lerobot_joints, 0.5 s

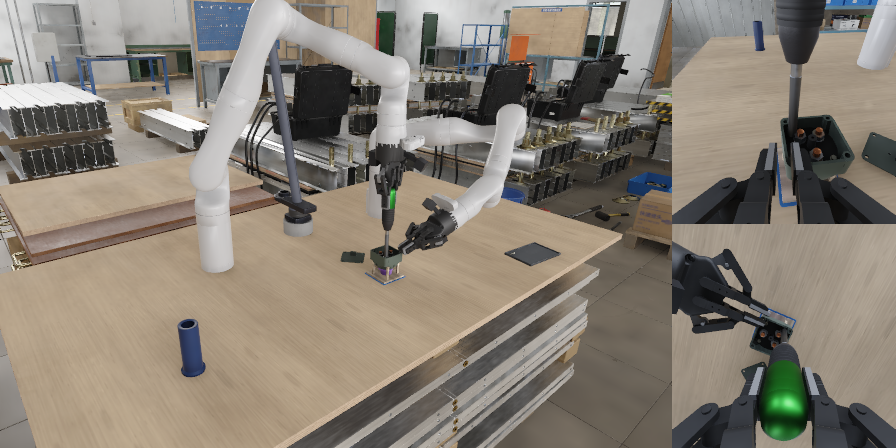R joints 53 26 18 86 -8 68 -14, 423 -10 241, 2 1 -100, 34 -94 0, 32. L joints -37 81 -61 106 -9 32 112, 445 53 93, -16 -91 -37, -98 18 0, 12. Camera 1218 -855 645, -71 59 -38, 64 77 1
{"right_j1.pos": 53.0, "right_j2.pos": 26.1, "right_j3.pos": 17.6, "right_j4.pos": 86.2, "right_j5.pos": -8.2, "right_j6.pos": 67.6, "right_j7.pos": -14.3, "right_grip.pos": 38, "left_j1.pos": -37.1, "left_j2.pos": 80.8, "left_j3.pos": -61.2, "left_j4.pos": 106.2, "left_j5.pos": -8.7, "left_j6.pos": 31.6, "left_j7.pos": 112.3, "left_grip.pos": 14}

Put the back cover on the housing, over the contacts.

{"right_j1.pos": 53.3, "right_j2.pos": 22.7, "right_j3.pos": 20.0, "right_j4.pos": 81.5, "right_j5.pos": -7.7, "right_j6.pos": 75.8, "right_j7.pos": -13.1, "right_grip.pos": 27, "left_j1.pos": -40.1, "left_j2.pos": 76.5, "left_j3.pos": -61.2, "left_j4.pos": 106.6, "left_j5.pos": -10.2, "left_j6.pos": 35.2, "left_j7.pos": 111.2, "left_grip.pos": 21}
